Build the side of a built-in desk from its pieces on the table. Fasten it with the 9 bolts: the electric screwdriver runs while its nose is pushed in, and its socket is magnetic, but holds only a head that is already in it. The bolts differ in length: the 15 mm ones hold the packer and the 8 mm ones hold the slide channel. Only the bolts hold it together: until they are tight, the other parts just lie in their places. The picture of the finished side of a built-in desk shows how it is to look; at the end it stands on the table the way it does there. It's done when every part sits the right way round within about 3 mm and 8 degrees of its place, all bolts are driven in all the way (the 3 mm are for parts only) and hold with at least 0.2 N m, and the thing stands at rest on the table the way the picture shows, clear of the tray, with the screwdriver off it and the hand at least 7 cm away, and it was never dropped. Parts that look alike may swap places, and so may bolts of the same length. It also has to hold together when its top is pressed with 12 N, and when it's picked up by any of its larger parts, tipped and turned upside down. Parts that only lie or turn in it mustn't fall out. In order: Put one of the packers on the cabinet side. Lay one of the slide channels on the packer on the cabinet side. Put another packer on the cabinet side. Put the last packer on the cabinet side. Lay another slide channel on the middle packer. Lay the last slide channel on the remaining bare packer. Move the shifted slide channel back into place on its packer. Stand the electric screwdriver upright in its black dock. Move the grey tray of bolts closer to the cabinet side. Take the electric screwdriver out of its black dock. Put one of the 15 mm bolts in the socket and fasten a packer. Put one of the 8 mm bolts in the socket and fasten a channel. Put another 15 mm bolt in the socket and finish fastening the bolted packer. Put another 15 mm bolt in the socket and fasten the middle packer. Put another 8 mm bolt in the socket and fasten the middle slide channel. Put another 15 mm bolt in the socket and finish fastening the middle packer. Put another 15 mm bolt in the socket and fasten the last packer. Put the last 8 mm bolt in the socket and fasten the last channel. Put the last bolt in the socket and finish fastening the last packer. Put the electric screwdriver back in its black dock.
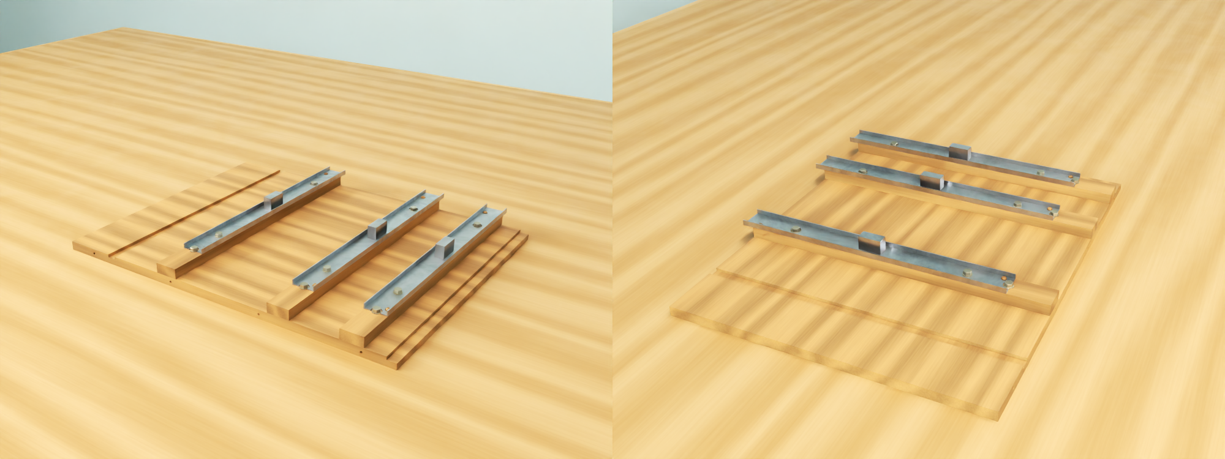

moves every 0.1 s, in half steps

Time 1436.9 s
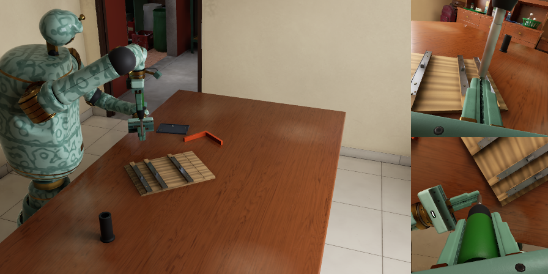C527 R435677659505600502509501400034e434607590 L437713657515513402401501485002e367703753

R498504500
R500506500
R500508500
R500512500
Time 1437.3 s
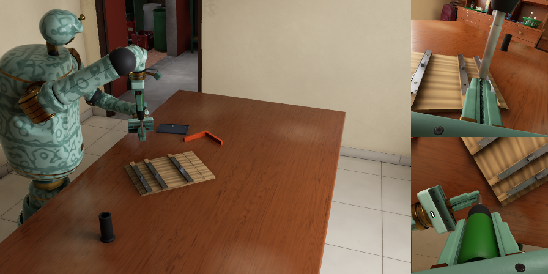C527 R435678659505600502509501400034e434608590 L437714657515514402401500485002e367702754

R498514500500500500500
R498512498
R500510498
L498492500496500498500
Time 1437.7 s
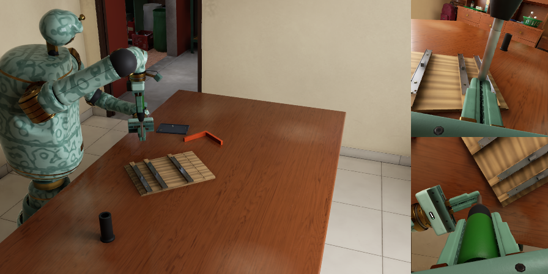C527 R435679659504600502509502400034e435609590 L437714657515514402401501485002e367702754

L498494500490500498500
L498494498488500498500
L500494498486500498500
L500494496486500498500
